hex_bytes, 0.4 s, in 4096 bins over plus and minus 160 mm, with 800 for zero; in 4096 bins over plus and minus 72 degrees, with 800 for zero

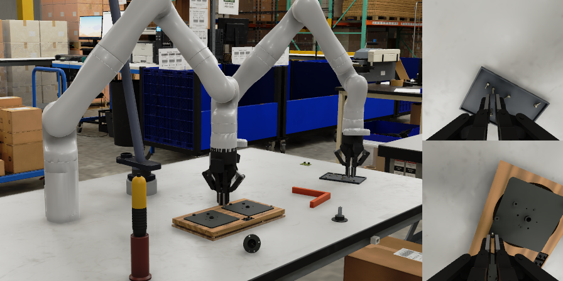R 38 456 1605, 0 100 0, 90 0 -43, 5. L 507 477 2036, 0 100 0, -100 0 2, 8. Camera 1275, 0 18 98, 100 -1 0

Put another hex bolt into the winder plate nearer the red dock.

7FA7F4839800800800FFF80A80F8817FE800819E4F
